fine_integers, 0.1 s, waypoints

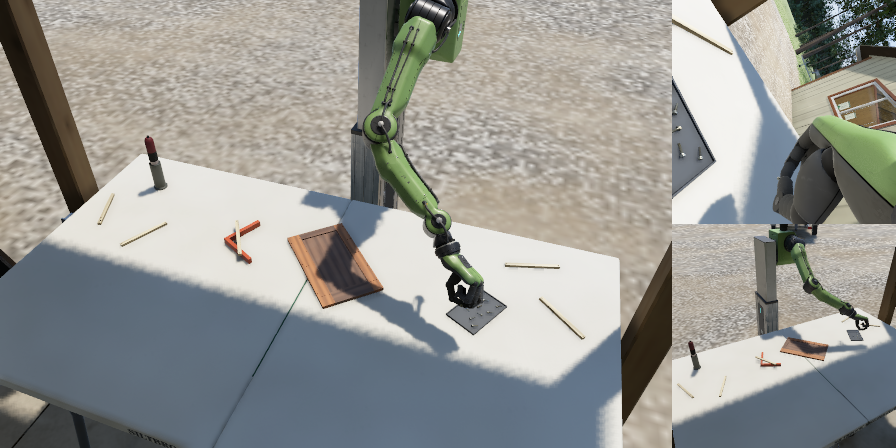R 365 -679 114, 4 -53 -84, 97 -18 16, 0, tips 17 40 106, 19 52 108, 7 44 69, -10 42 61. Base. Camera 468 -1661 1197, -31 69 -65, 91 41 -1
36530,-67861,11384,20689,16400,-4242,0,1748,3965,10598,1904,5232,10785,680,4391,6855,-1031,4157,6060,0,0,0

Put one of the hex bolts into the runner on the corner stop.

36155,-68071,11319,20697,16398,-4191,0,1762,4099,10457,1942,5109,10642,672,4388,6841,-1029,4159,6051,-293,1,-62
